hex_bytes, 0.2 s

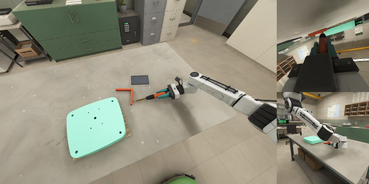R 142 551 345, -95 28 -12, 8 -15 -99, 30. Base. Head -20 56. Camera 1368, 0 83 56, 100 0 0

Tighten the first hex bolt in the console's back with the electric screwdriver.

7F880A83580F801803FC8800800800800800
